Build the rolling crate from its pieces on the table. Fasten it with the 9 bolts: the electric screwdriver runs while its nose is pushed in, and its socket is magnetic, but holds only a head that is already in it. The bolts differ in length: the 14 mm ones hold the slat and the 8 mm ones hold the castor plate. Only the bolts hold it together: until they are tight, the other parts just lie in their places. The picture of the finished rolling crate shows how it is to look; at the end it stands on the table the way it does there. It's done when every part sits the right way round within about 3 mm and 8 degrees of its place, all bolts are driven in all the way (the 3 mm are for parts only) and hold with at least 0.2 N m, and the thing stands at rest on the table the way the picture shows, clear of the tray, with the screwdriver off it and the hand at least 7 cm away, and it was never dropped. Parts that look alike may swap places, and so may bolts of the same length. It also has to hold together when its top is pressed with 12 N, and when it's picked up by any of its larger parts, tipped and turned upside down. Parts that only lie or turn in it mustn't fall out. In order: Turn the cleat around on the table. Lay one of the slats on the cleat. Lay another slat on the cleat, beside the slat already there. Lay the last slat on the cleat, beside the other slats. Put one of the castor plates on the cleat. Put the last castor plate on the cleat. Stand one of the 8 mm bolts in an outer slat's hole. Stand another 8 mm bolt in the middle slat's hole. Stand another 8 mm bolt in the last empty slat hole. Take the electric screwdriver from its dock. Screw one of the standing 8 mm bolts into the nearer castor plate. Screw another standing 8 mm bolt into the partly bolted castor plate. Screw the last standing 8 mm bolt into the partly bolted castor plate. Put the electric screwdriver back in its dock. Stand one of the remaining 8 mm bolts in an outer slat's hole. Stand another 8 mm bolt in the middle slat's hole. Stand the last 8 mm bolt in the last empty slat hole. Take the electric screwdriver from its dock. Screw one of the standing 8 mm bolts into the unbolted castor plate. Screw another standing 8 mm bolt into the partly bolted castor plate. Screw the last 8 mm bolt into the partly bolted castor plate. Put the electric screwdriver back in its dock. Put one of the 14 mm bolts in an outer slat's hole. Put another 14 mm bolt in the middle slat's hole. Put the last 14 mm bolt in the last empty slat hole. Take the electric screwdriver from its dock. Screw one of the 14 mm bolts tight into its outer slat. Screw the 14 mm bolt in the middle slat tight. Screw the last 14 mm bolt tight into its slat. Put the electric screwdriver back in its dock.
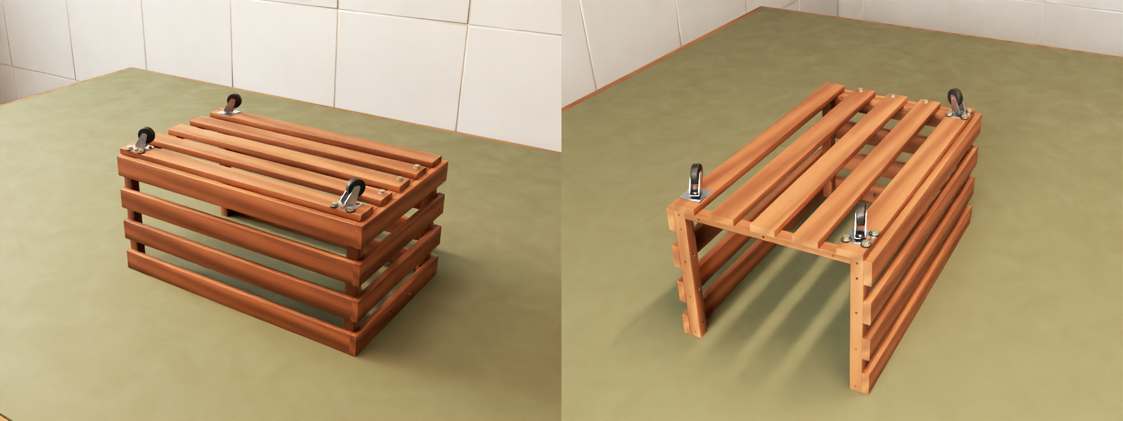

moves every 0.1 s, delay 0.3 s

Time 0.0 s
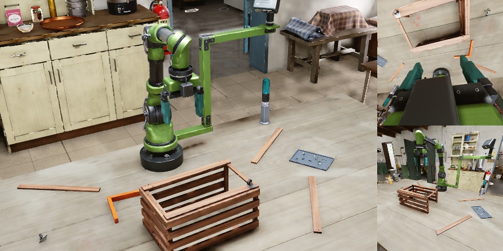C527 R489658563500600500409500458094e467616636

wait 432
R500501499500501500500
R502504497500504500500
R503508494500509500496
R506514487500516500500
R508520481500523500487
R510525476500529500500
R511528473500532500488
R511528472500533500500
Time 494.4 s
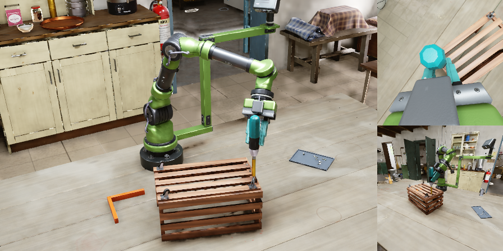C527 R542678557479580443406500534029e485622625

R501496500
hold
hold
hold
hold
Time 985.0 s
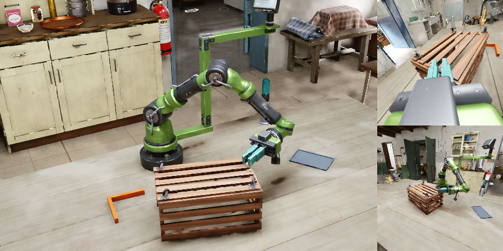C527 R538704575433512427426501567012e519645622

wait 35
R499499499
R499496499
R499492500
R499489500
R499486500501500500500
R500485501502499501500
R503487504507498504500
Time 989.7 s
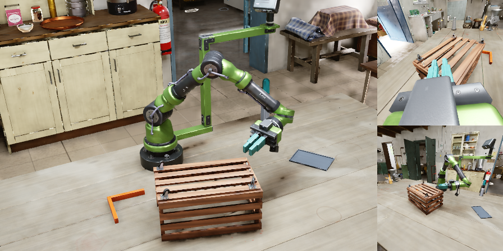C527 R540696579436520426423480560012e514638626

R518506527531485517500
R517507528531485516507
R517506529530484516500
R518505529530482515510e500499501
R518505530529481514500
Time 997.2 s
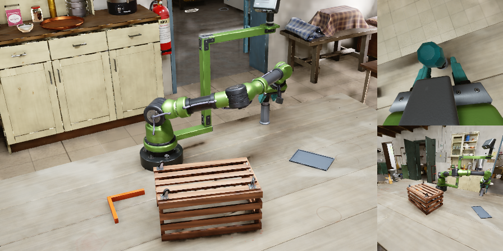C527 R576718723482580558596501528050e536671631

R500500500500500500465
hold
hold
hold
hold
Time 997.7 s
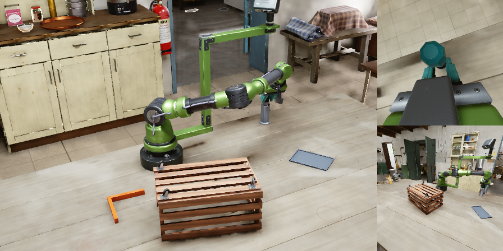C527 R576718723482580558596501528029e536671631

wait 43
R501499500
R501497500
R501493500
R500486500
R500480500e498494500
R500475501501500500500
R500473501502500500500
R501472499503500501500
R502472497503500501500
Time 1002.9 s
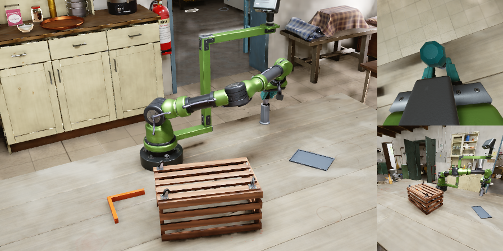C527 R576712723483580557596501528029e535668631

R501472497504500501500
R501473496504501501500
R502476492503503502500
R502479488499505504500
R503483480493511506500e492485497
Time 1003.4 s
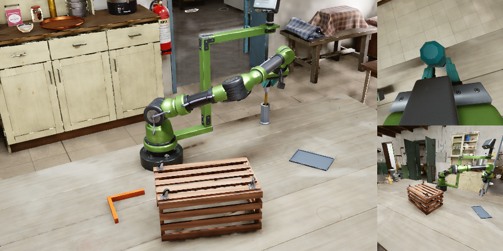C527 R577697722482576562596500528029e533663631

R504488472486517507500
R506492463481523508500
R506495457478528508500
R506497452477530507500
R506499451478530506500e484478502
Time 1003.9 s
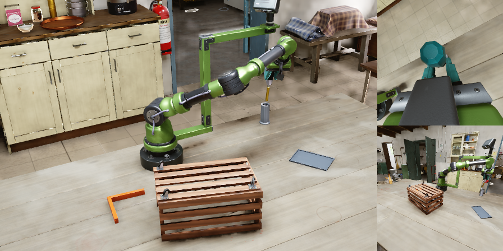C527 R579688711487583554599512506029e527653630

R507497450480530505500
R507495449481531503500
R506494448482531501500
R505496447482531500500
R502496447483532499500e487488500
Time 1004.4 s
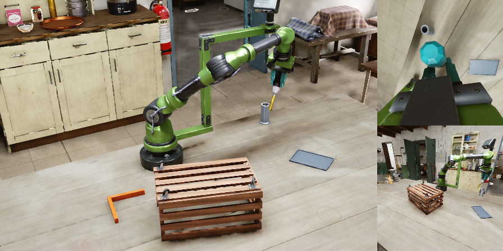C527 R582686685498598521584513447029e518640631

R499494447484532498500
R496494448486532497500
R494496451486531495500
R493497452487531494500
R492496453488530494500e489493496
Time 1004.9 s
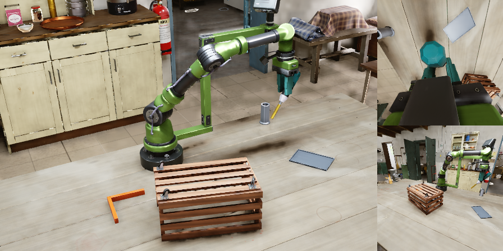C527 R583683657503599489538489408029e510633631

R490495452489530493500
R487494453489531492500
R484494454489531491500
R482496456490531491500
R480495456490531490500
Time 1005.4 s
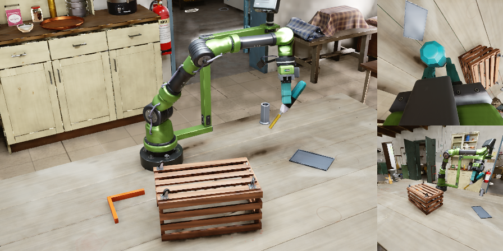C527 R579682630501594466479467408029e502629629

R478494456490531489500e484494496
R476493459491531488500
R474492463491531487500
R471492466491531487500
R469492468491531486500
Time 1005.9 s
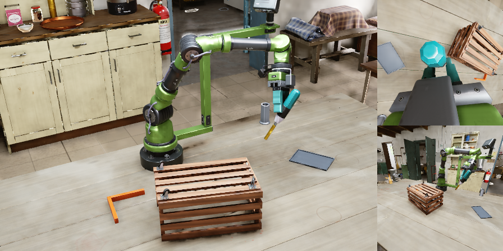C527 R568679606493586450427462444029e494625627

R465492469492531485500
R464493470492530485500
R466494472493527486500
R470495477494524488500
R478496484495517491500
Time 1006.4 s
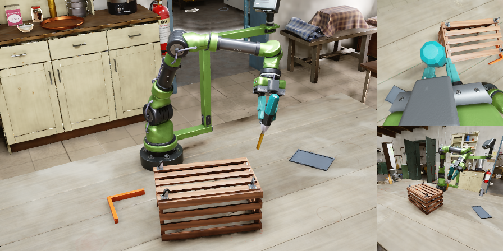C527 R551675587484581444402481501029e483620631

R487497491497510495500
R494498496498505498500
R498499499
hold
hold
